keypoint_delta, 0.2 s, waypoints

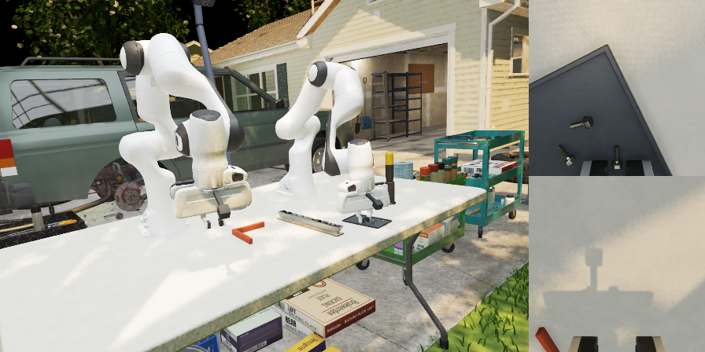R -151 287 922, -5 99 12, -92 1 -39, 24. L 332 430 1292, 3 100 -8, -96 0 -28, 11. Camera 447, -1 19 98, 100 8 0

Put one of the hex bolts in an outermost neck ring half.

R500500500 L499499500508501502494501499
